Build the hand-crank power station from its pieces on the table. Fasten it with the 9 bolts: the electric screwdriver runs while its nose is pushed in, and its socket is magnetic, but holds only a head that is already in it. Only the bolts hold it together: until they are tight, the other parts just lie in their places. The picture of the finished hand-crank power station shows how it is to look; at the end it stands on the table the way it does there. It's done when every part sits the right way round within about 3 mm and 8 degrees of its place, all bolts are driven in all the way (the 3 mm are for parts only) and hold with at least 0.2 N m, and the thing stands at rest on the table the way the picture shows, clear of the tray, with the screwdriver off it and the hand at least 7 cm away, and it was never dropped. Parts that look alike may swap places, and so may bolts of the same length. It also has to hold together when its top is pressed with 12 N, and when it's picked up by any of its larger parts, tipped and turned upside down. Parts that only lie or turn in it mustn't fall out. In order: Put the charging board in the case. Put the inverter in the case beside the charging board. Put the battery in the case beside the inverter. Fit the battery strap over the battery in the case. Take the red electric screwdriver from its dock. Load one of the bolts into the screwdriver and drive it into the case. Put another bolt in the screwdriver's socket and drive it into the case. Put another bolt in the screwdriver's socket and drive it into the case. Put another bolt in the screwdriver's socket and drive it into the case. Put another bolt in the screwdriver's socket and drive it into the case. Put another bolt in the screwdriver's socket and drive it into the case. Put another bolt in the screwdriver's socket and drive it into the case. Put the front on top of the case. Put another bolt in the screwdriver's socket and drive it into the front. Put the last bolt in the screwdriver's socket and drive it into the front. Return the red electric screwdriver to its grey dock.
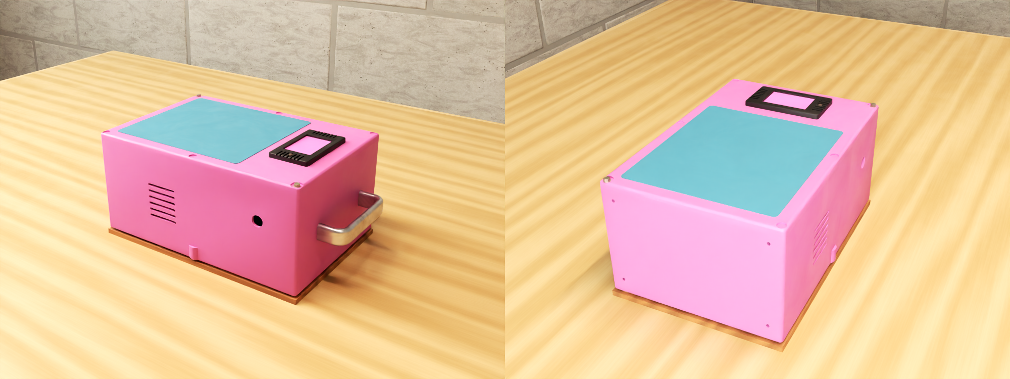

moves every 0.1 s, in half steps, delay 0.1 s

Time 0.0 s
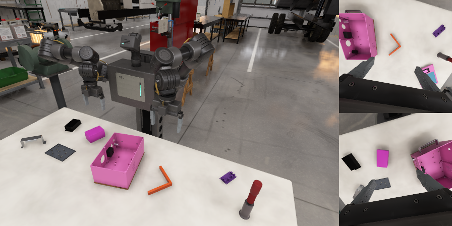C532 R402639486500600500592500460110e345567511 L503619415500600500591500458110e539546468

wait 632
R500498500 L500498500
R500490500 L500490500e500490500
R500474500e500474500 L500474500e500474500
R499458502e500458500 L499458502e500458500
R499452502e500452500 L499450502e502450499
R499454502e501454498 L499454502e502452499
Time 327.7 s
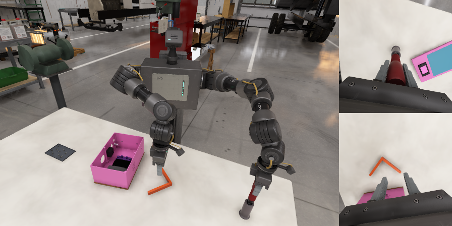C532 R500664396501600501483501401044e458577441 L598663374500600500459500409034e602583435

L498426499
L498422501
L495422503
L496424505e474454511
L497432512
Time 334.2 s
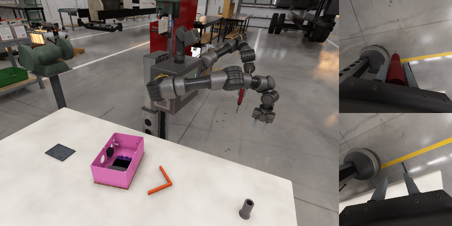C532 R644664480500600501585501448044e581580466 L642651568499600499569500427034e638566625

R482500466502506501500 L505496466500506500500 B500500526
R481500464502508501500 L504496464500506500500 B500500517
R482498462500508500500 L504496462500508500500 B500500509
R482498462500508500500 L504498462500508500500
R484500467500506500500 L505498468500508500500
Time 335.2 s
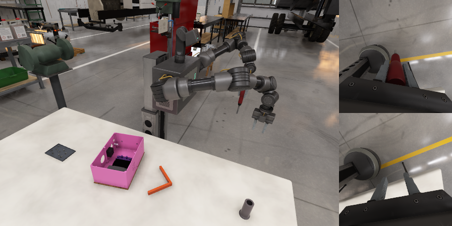C532 R642664477500600501584501446044e585577456 L643651565499600499568500426034e635563623

hold
hold
hold
hold
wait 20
B497500500
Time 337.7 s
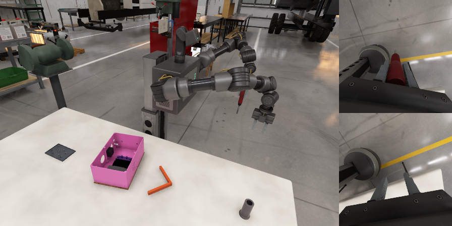C532 R642664477500600501584501446044e585577456 L643651565499600499568500426034e635563623

B487500499
R496498499 L496496499 B474500498
R490494499 L492494500 B461500497
L490492499 B452500497
R490494499 B445500496
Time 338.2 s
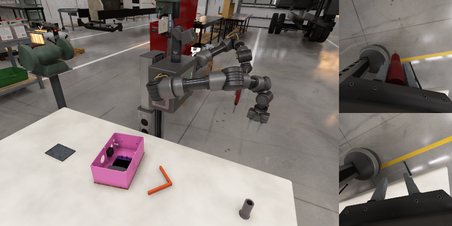C532 R633665480499600502584502445044e575577460 L634652568498600500567501426034e626563626

R497500497500502500500 L499496498500502500500 B440500495
R499500496 L501498496 B439500495
B443500496
B448500496
L500498500 B457500496
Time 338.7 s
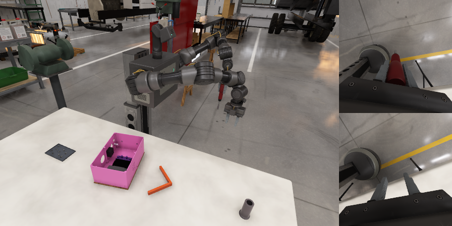C532 R602664492500600501582501443044e545577472 L605651580499600500566500424034e599563638

R504504501 L504500501 B468500497
R506504502 L504500501 B482500499
R508504502500498500500 L506502502 B494500499
R507504498 L507502498 B500500496
R500502492500502500500 L505500491 B501500489
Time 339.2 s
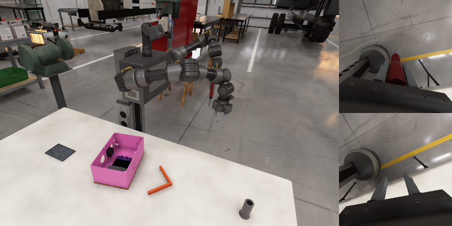C532 R588663499500600501582500443044e531577479 L592651587499600499565500424034e587563644

R488500482500504500500 L499496481500502500500 B500500481
R480498474500506500500 L495494472501506498500 B500500474
R478498469502506501500 L497496468501506498500 B500500468
R481500470502506501500 L500498469500506500500 B500500462
R483500472500506500500 L502498469500506500500 B500500455
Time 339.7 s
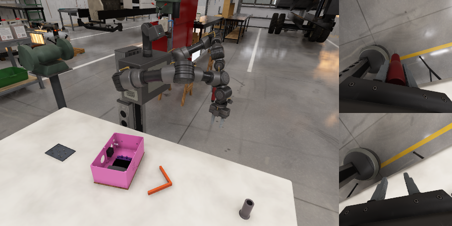C532 R580664484500600501575501434044e522576469 L593651571499600500556500417034e593563629

R481500478500506500500 L497498472500506500500 B500500450
R479498480500506500500 L493496473500506500500 B500500444
R477498479500506500500 L492496475500506500500 B500500440
R478498481500506500500 L494496476500506500500 B500500435
R480500484 L494498478500504500500 B500500430
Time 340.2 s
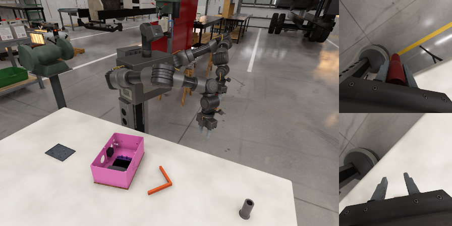C532 R555664457500600501556501417044e495575452 L589651537499600500533500406034e601562594

R480500488500504500500 L491498481500504500500 B500500426
R482498491 L490498485 B500500425
R483498493500504500500 L491496489498504499500 B500500422
R487498496 L493496490 B500500419
R487498496500502500500 L492496492 B500500418
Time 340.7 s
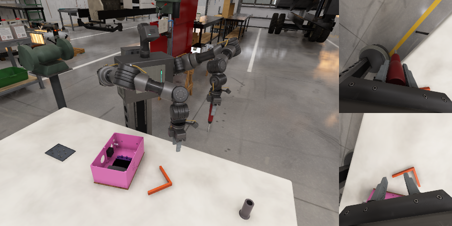C532 R509664430501600501524501403044e447575444 L570651494499600500498500400034e599562539

R490498497 L493496494500502500500 B500500418
R492500500 L497496497 B500500417
R496500501 L498498499 B500500417
R498498501498502499500 L498498501 B500500418
R501498502 L499496502 B500500420
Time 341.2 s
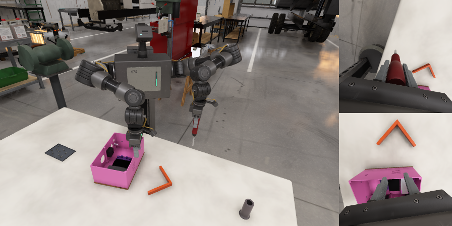C532 R465664422501600501495501400044e414575452 L543651465499600501469500405034e585562504

R504498501500500500500 L503496505 B500500421
R506500500500498500500 L505496505 B500500424
R510500501500498500500 L509498507500498500500e503494505 B500500427
R515500500500496500500 L511498505500496500500 B500500432
R518498497500496500500 L515498506500496500500 B500500435
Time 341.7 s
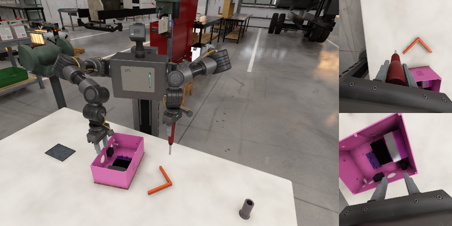C532 R423664426501600500466501406044e382575470 L509651445499600501443500418034e561562471

R518498495500496500500 L519498507500496500500 B500500440
R520498495500496500500 L519498507500496500500 B500500445
R522500494500496500500 L521498506500496500500 B500500451
R524500490500496500500 L523498506500494500500 B500500456
R526500489500494500500 L526496505500494500500 B500500463
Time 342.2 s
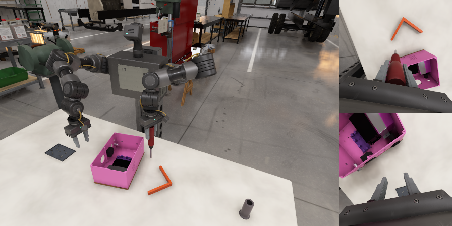C532 R396664436502600500449501414044e366575488 L484651438499600501428500430034e541562452

R528498489500494500500 L528496506500494500500 B500500469
R528498489500494500500 L528498506500494500500 B500500475
R528500487499494502500 L530498504500494500500 B500500482
R529500485499494502500 L530498504500494500500 B500500489
R531500484500494500500 L530498504500494500500
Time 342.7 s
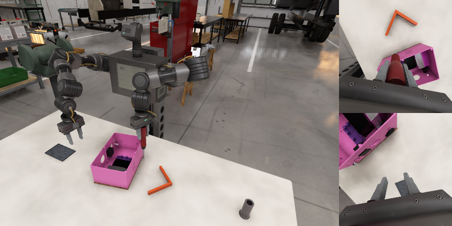C532 R388664440501600500444501417044e365576496 L476651437499600501425500434034e534563444

R529498485500494500500 L530498504500494500500
R522500489500496500500 L524498505500496500500
R512500495498498499500 L513498504
R505500497498498499500 L505496504
L499496502
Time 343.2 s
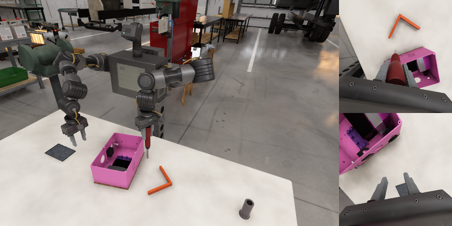C532 R394664437501600500446501416044e372577494 L482651438499600501427500432034e540564445

hold
hold
L500498500500498500500
hold
hold
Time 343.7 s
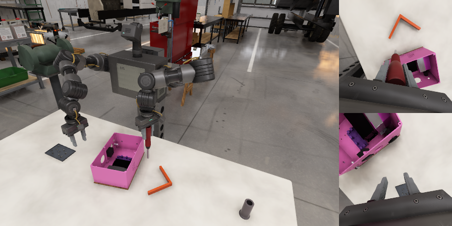C532 R394664437501600500447501415044e372577494 L482651438499600501427500431034e540564445

hold
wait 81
R499500502500500500465
R495504505500502500500
R489508509500504500500
R474518518500508500500
